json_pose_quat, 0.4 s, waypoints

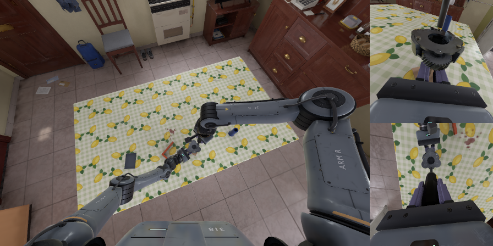R 389 -91 294, 0 0 -100, 78 63 0, 31. L 373 -66 51, 55 -79 -28, -82 -57 0, 15. Base. Head 0 69. Camera 216 0 984, 36 0 -93, 0 -100 0
{"right": {"position": [0.389, -0.091, 0.294], "rotation": [0.001, -0.432, -0.902, 0.001], "gripper": 0.031}, "left": {"position": [0.373, -0.066, 0.051], "rotation": [0.277, 0.710, -0.372, 0.530], "gripper": 0.015}, "base": [0.000, 0.000, 0.000], "head": [0.000, 1.200]}

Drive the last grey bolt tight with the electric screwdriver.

{"right": {"position": [0.389, -0.091, 0.292], "rotation": [0.001, -0.434, -0.901, 0.001], "gripper": 0.000}, "left": {"position": [0.372, -0.065, 0.048], "rotation": [0.278, 0.717, -0.368, 0.523], "gripper": 0.000}, "head": [-0.002, 1.200]}
